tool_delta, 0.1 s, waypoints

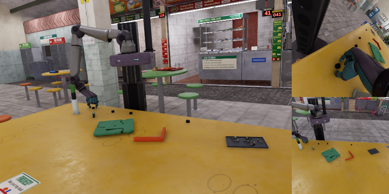R -421 402 1616, 0 100 0, 95 0 -30, 21, tips 15 22 124, 15 72 125, 6 44 74, -10 40 66, -21 39 59. Base. Camera 421, -2 22 98, 100 8 0

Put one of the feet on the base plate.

R500500506500500500499t500500500i500500500m500500500r500500500l500500500
